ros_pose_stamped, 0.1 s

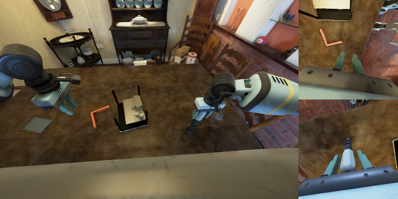R 392 -283 184, -1 0 -100, 0 100 0, 55. L 398 301 291, 0 0 -100, -100 0 0, 24. Base. Camera 143 -5 632, 64 -4 -77, -6 -100 0
right_pose: {position: {x: 0.3918, y: -0.2833, z: 0.1842}, orientation: {x: 0.000, y: -1.000, z: -0.001, w: 0.005}}
right_gripper: {position: 0.0548}
left_pose: {position: {x: 0.3984, y: 0.3006, z: 0.2912}, orientation: {x: -0.707, y: 0.707, z: 0.000, w: 0.000}}
left_gripper: {position: 0.0242}
base: {forward: 0.0000, left: 0.0000, turn_left: 0.000}

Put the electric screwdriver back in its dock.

right_pose: {position: {x: 0.3917, y: -0.2833, z: 0.1841}, orientation: {x: 0.000, y: -1.000, z: -0.001, w: 0.005}}
right_gripper: {position: 0.0595}
left_pose: {position: {x: 0.3984, y: 0.3006, z: 0.2911}, orientation: {x: -0.707, y: 0.707, z: 0.000, w: 0.000}}
